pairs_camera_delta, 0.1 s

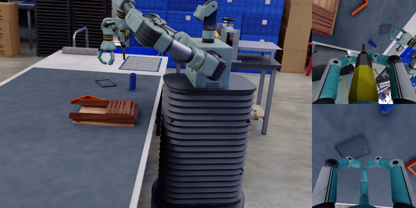R -296 -246 2212, -5 94 32, -39 28 -88, 15, tips 0 -16 132, 13 8 133, -13 8 132. L -166 -320 1796, -7 66 75, -81 -47 34, 27, tips 0 20 144, 10 -20 143, -22 1 143. Base. Camera 652, 5 -94 -33

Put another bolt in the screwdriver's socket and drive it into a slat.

R: position x=-7 y=+30 z=+30 rotation rx=+0.2 ry=+6.9 rz=+2.5 grip=+1 thumb thumb_x=+0 thumb_y=+0 thumb_z=+0 index index_x=+0 index_y=+0 index_z=+0 middle middle_x=+0 middle_y=+0 middle_z=+0 | L: position x=+0 y=-1 z=-1 rotation rx=-0.1 ry=+0.0 rz=+0.0 grip=-15 thumb thumb_x=+0 thumb_y=-18 thumb_z=-9 index index_x=-20 index_y=+22 index_z=-16 middle middle_x=+26 middle_y=+5 middle_z=-13 | base forward=+0 left=+0 turn_left=+0.0
